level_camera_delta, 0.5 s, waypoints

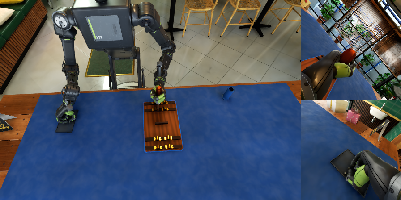R -508 821 372, 9 97 -24, -94 0 -34, 2, tips 17 35 106, 18 59 108, 6 44 74, -10 40 66, -22 39 59. L -18 639 399, -70 -5 -71, -71 11 69, 0, tips 35 -64 102, 19 -38 68, 6 -36 68, -9 -32 64, -22 -30 62. Base. Camera 824, -2 85 53, 100 2 0

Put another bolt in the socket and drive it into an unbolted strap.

R499506500500500500499t500500499i500500500m500500501r500500500l500500500 L500499500500500499500t500498499i502491489m499490491r499488488l500489484 B500499500
